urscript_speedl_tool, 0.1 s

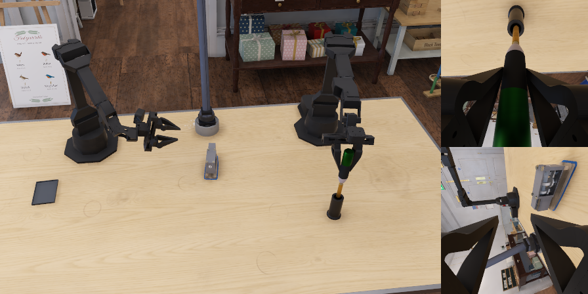R -162 979 1234, 94 26 23, -26 97 -4, 45. L 381 936 1008, -2 89 -46, 100 0 -5, 30. Camera 1152, 0 64 76, 100 0 0

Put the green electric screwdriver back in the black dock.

speedl(in_tool([0.000, 0.000, 0.000, 0.00, 0.00, 0.00]), a=5) # right
rq_move(83) # right
speedl(in_tool([0.039, -0.012, 0.076, 0.06, -0.02, 0.05]), a=5) # left
rq_move(156) # left
